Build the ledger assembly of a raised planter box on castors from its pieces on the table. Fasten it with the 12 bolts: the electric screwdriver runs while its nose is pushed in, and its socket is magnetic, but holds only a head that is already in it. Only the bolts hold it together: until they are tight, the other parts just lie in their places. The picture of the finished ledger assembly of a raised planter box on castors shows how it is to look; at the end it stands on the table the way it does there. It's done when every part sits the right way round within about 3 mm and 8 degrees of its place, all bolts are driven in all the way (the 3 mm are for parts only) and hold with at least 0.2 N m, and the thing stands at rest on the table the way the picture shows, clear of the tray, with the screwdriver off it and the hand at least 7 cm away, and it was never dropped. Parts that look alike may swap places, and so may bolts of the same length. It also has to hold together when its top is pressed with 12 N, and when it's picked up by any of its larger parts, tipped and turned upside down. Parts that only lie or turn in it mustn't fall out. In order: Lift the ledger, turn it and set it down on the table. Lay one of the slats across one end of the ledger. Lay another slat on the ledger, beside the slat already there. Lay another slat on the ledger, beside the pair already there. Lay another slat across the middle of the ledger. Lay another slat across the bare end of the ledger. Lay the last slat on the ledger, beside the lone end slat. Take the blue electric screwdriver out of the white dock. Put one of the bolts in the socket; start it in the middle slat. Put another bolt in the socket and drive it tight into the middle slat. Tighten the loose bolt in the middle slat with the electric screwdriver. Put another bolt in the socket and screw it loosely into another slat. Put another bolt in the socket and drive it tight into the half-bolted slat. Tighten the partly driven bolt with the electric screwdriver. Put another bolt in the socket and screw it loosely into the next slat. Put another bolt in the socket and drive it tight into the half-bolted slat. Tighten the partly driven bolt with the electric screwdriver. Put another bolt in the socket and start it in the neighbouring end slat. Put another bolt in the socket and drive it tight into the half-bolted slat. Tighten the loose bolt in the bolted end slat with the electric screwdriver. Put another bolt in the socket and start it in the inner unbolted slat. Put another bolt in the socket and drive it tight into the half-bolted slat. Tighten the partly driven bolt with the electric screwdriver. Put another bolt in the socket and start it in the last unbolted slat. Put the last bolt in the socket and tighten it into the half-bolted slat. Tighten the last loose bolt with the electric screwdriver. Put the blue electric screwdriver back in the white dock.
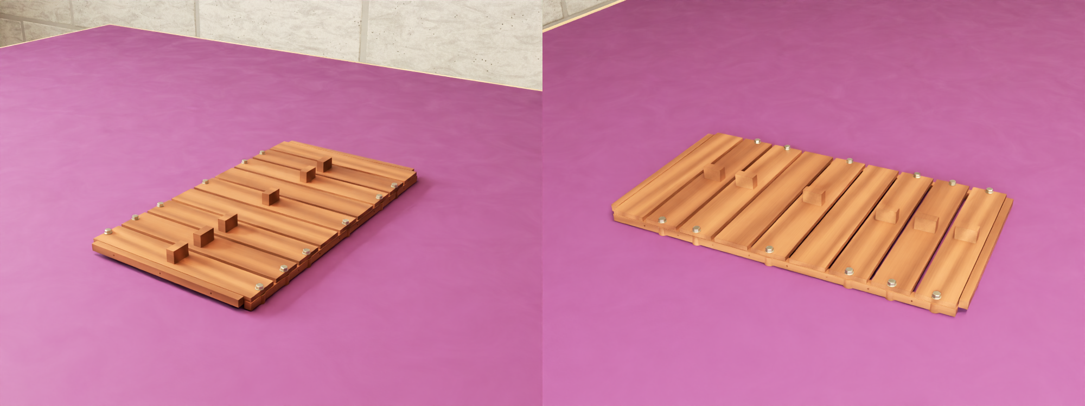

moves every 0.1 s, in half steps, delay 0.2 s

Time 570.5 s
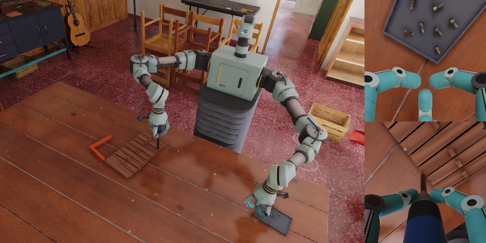C540 R487715480499600502521498598021t500481646i515508646m481508646e459652544 L602739394491600503552507415014t500515633i513493633m487492632e658671442

Rt498522488 L513516490496472490500
Rt498522488
Rt498522488
Rt498522488
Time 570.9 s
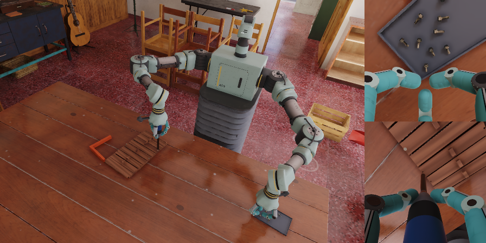C540 R487715480499600502521498598021t500481646i515508646m481508646e459653543 L606743390500600500575500434014t500515633i513493633m487492632e654672441

Rt498522488 L501496504500500500500
Rt498522488
Rt498522488
Rt498522488
Rt498522488
Rt498522488
Rt498522488
Rt498522488
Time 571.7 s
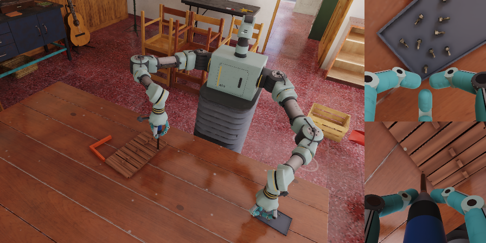C540 R487715480499600502521498598021t500481646i515508646m481508646e459653543 L606743390500600500575500434014t500515633i513493633m487492632e654672441

Rt498522488
Rt498522488
Rt498522488
Rt498522488
Rt498522488
Rt498522488
Rt498522488
Rt498522488
Rt498522488
Rt498522488
Rt498522488
Rt498522488
Rt498522488
Rt498522488
Rt498522488
Rt498522488
Rt498522488
Rt498522488
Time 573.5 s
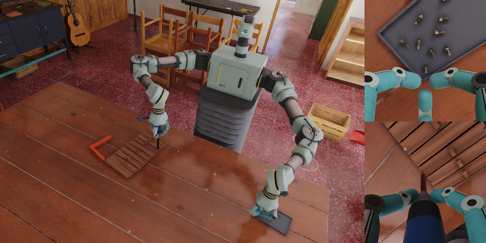C540 R487715480499600502521498598021t500481646i515508646m481508646e459653543 L606743390500600500575500434014t500515633i513493633m487492632e654672441

Rt498522488
Rt498522488
Rt498522488
Rt498522488
Rt498522488
Rt498522488
Rt498522488
Rt498522488
Rt498522488
Rt498522488
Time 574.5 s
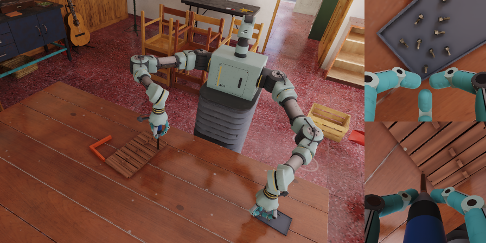C540 R487715480499600502521498598021t500481646i515508646m481508646e459653543 L606743390500600500575500434014t500515633i513493633m487492632e654672441

Rt498522488
Rt498522488
Rt498522488
Rt498522488
Rt498522488
Rt498522488
Rt498522488
Rt498522488
Rt498522488
Rt498522488
Rt498522488
Rt498522488
Rt498522488
Rt498522488
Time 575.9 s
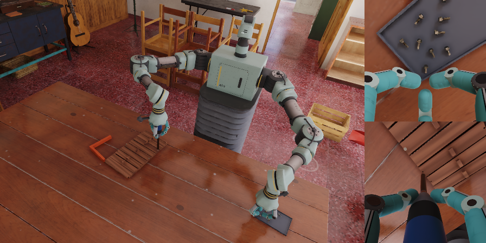C540 R487715480499600502521498598021t500481646i515508646m481508646e459653543 L606743390500600500575500434014t500515633i513493633m487492632e654672441

Rt498522488
Rt498522488
Rt498522488
Rt498522488
Rt498522488
Rt498522488
Rt498522488
Rt498522488
Rt498522488
Rt498522488
Rt498522488
Rt498522488
Rt498522488
Rt498522488
Rt498522488
Rt498522488
Rt498522488
Rt498522488
Rt498522488
Rt498522488
Rt498522488
Rt498522488
Rt498522488
Rt498522488
Rt498522488
Rt498522488
Rt498522488
Rt498522488
Rt498522488
Rt498522488
Rt498522488
Rt498522488
Rt498522488
Rt498522487i480487486
Rt498522487
Rt498522488
Rt498521488
Rt498521488
R498498502t498522488
R496500501t498522488
R494502501t498522488
R496500501t498521488
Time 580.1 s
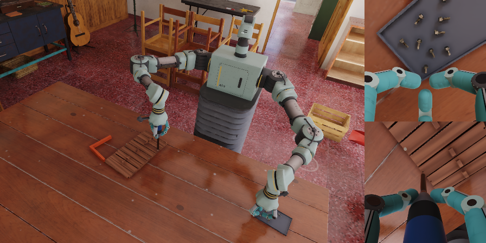C540 R487715480499600502521498598021t500481646i515508646m481508646e459653543 L606743390500600500575500434014t500515633i513493633m487492632e654672441

R498498500t498521488
Rt498522488
R502498502t498522488
R502500502t498522488i480488486
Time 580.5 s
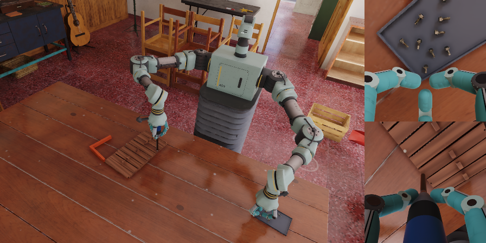C540 R486716480499600503521498598021t500481646i515508646m481508646e459653544 L606743390500600500575500434014t500515633i513493633m487492632e654672441

Rt498521488
R500500502t498521488
R500500502t498522488
Rt498522488
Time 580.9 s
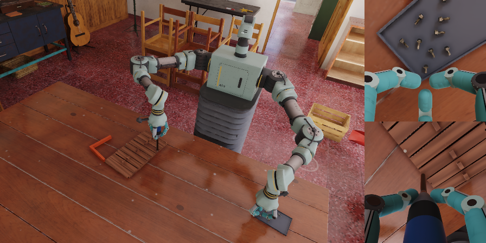C540 R486717480499600503521498598021t500481646i515508646m481508646e459653543 L606743390500600500575500434014t500515633i513493633m487492632e654672441

Rt498522488
Rt498522488m528482480
Rt498522488
Rt498522488
Rt498522488
Rt498522488
Rt498522488
Rt498522488
Rt498522488
Rt498522488
Rt498522488
Rt498522488
Rt498522488
Rt498522488
Rt498522488
Rt498522488
Rt498522488
Rt498522488i480488487
Rt498522488
Rt498522488
Rt498522488
Rt498522488
Rt498522488
Rt498522488
Rt498522488
Rt498522488
Rt498522488
Rt498522488
Rt498522488
Rt498522488
Rt498522488
Rt498522488
Rt498522488
Rt498522488
Rt498522488
Rt498522488
Rt498522488
Rt498522488
Rt498522488
Rt498522488
Rt498522488
Rt498522488
Rt498522488
Rt498522488
Rt498522488
Rt498522488
Rt498522488
Rt498522488
Rt498522488
Rt498522488
Rt498522488
Rt498522488
Rt498522488
Rt498522488
Rt498522488
Rt498522488
Rt498522488
Rt498522488
Rt498522488
Rt498522488
Rt498522488
Rt498522488
Rt498522488
Rt498522488m528481480
Rt498522488
Rt498522488
Rt498522488
Rt498522488
Rt498522488m528481479
Rt498522488
Rt498522488
Rt498522488m528481480
Rt498522488
Rt498522488
Rt498522488m528481479
Rt498522488
Rt498522488
Rt498522488m528481480
Rt498522488i480489487
Rt498522488
Rt498522488
Rt498522488i480488487
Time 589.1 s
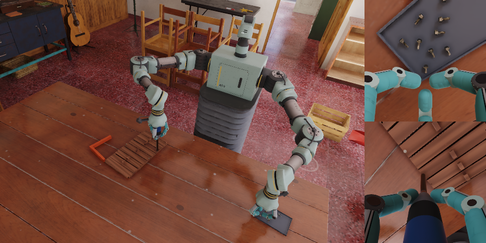C540 R486717480499600502521498598021t500481646i515508646m481508646e459654543 L606743390500600500575500434014t500515633i513493633m487492632e654672441

Rt498522488
Rt498522488
Rt498522488
Rt498522488
Rt498522488
Rt498522488
Rt498522488
Rt498522488
Rt498522488
Rt498522488
Rt498522488
Rt498522488
Rt498522488
Rt498522488
Rt498522488
Rt498522488
R499496504t498522488
R499498504t498522488
R499500504t498522488
R501502504t498522488
R502502502t498522488m528481479
Rt498522488
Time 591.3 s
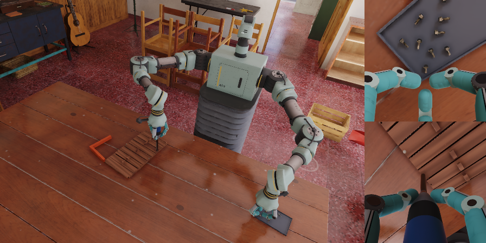C540 R486718480499600502521498598021t500481646i515508646m481508646e459654544 L606743390500600500575500434014t500515633i513493633m487492632e654672441

Rt498522488m528482480
Rt498522488 L500498502
Rt498522488m529481479
Rt498522488
Rt498522488
Rt498522488m528481480
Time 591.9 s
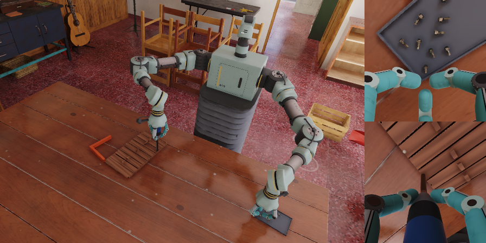C540 R486718480499600502521498598021t500481646i515508646m481508646e459654544 L606743390500600500575500434014t500515633i513493633m487492632e654672441

Rt498522488
Rt498522488
Rt498522487m528481479
Rt498522487
Rt498522488
Rt498522488
Rt498522488
Rt498522488
Rt498522488
Rt498522488
Rt498522488
Rt498522488
Rt498522488
Rt498522488
Rt498522488
Rt498522488
Rt498522488
Rt498522488
Rt498522488
Rt498522488
Rt498522488
Rt498522488
Rt498522488
Rt498522488
Rt498522488
Rt498522488
Rt498522488
Rt498522488
Rt498522488
Rt498522488
Rt498522488
Rt498522488
Rt498522488
Rt498522488
Rt498522488
Rt498522488
Rt498522488
Rt498522488
